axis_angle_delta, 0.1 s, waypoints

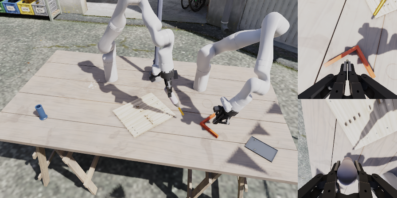R 400 125 225, 10 17 -98, -96 -23 -14, 35. L 442 409 80, -3 -42 -91, -94 -29 17, 2. Camera 1323 159 1017, -72 -12 -68, -16 99 0

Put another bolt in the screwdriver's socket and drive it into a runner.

right position: 0.0 -0.1 0.2; rotation: 0.98 -0.19 0.02 0.2; gripper: 2.5
left position: -2.3 -11.4 -1.1; rotation: -0.67 -0.45 -0.59 20.1; gripper: 0.0
